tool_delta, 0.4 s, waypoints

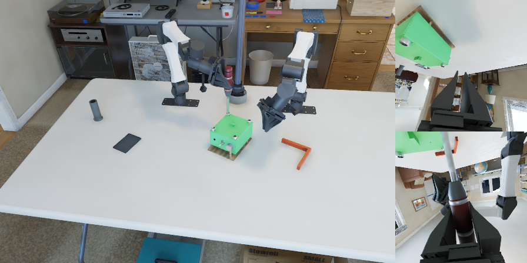R 99 720 1168, 89 25 -38, 39 0 92, 33. L 230 816 988, -61 76 -22, 33 0 -94, 14. Camera 979, -3 64 77, 100 5 0

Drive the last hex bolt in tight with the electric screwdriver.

R501498503500500503490 L500500500501501500500
